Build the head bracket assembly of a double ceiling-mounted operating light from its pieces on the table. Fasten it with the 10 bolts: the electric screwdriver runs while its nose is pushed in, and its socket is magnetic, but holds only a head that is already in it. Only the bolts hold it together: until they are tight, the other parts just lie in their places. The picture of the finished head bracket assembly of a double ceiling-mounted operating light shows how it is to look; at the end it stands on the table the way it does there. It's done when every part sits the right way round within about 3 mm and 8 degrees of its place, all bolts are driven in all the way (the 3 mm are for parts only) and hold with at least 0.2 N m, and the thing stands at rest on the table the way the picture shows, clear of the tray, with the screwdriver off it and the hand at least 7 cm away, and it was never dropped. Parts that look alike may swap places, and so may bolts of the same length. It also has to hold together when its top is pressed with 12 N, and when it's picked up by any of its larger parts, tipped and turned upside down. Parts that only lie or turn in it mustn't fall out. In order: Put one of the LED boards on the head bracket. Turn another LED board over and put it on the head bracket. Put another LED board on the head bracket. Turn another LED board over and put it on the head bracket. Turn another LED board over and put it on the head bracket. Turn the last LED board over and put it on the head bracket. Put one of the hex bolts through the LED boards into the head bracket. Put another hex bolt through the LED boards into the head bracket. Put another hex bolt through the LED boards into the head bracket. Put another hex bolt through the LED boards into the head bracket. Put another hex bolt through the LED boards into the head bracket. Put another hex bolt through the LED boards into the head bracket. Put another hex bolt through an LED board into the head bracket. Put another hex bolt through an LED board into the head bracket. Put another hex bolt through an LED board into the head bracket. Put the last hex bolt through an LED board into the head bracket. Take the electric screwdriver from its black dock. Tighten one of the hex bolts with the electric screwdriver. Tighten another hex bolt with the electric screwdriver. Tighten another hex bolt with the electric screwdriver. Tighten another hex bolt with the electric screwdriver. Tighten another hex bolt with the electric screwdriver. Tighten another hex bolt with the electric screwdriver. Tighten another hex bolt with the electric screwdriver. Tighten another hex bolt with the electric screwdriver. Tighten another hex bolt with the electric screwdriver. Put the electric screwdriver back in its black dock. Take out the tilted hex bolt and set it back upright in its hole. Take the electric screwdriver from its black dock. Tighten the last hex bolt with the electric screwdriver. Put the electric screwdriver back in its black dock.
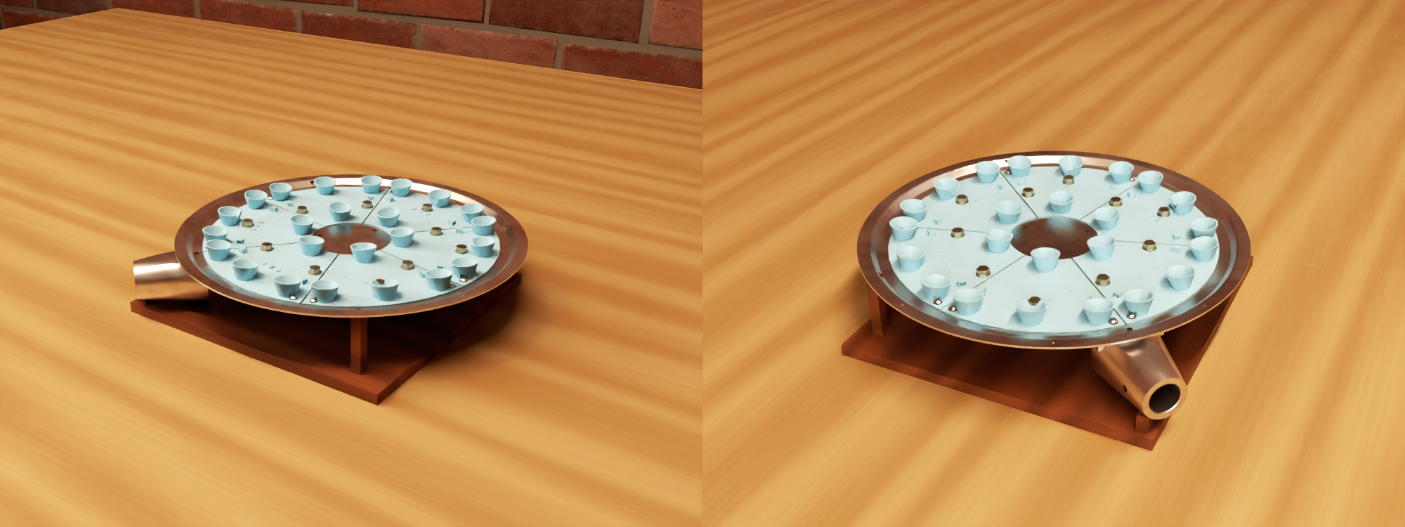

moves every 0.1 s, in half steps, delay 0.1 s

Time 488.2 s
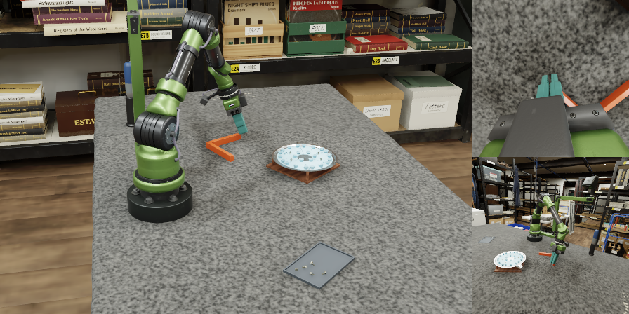C525 R508685694534594500500500400007e475584633

R500500500500498500514
R500500500500500500503
hold
hold
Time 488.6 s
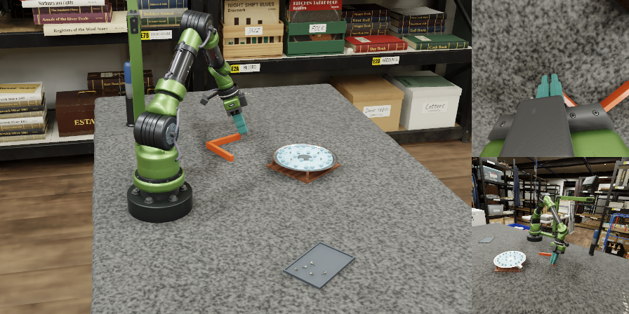C525 R508685694534594500500500400007e474583633

R500500500500500500497
hold
hold
R500500500500500500497
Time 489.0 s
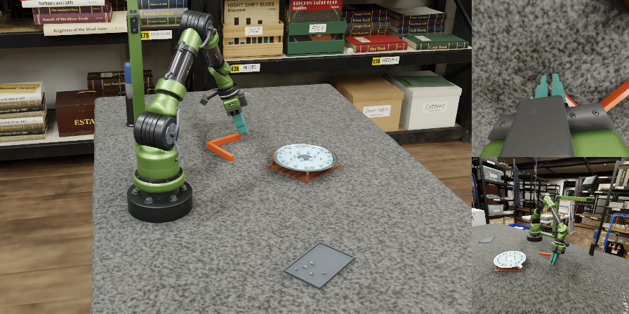C525 R507685694534594500500500400013e474583634

hold
hold
hold
hold
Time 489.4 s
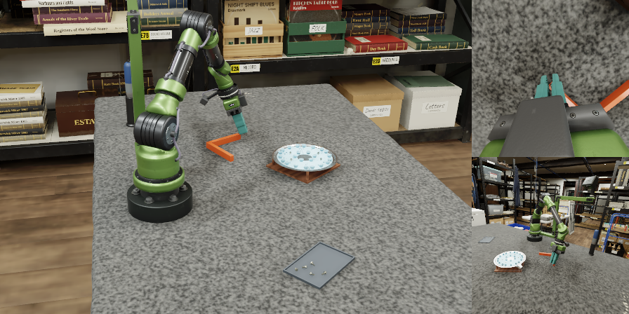C525 R507685694534594500500500400010e474583634

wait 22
R500494500501500502500
R500488500500500506503
R502490499500500517500
R504496499500498526500
R504500500500498532500
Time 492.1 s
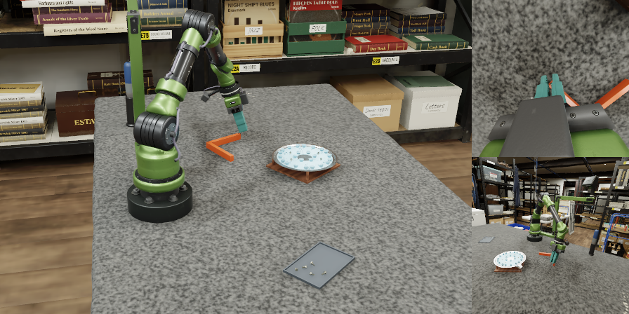C525 R508683694528596500500500400010e476583632

R503502501500500537500
R502502499500500537500
R500504500500500537500
R500504500500500537500
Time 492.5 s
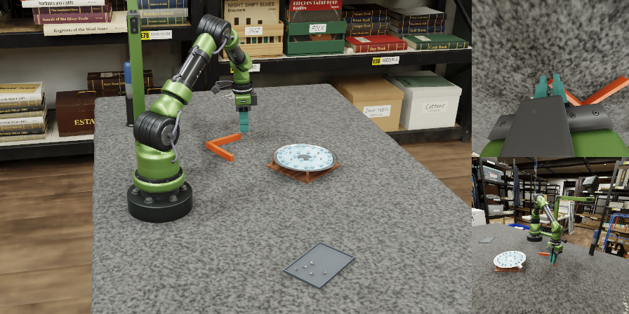C525 R508683694503600500501500400013e487587629

R502504499500500537500
R502504499501498536500
R500504500501498534500
R500504500499500535500
